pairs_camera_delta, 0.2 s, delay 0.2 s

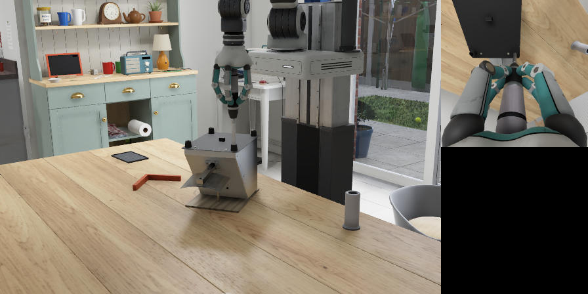R 36 -136 1481, 0 97 24, 27 24 -93, 25, tips 0 -21 146, 19 -7 147, 12 16 146, -12 16 146, -20 -7 147. Base. Camera 571, -2 -97 -24

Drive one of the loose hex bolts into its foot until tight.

position x=+2 y=+0 z=+1 grip=-15 thumb thumb_x=-3 thumb_y=+20 thumb_z=-11 index index_x=-27 index_y=+5 index_z=-17 middle middle_x=-13 middle_y=-18 middle_z=-13 ring ring_x=+15 ring_y=-23 ring_z=-17 little little_x=+30 little_y=+7 little_z=-20 | base forward=+0 left=+0 turn_left=+0.0
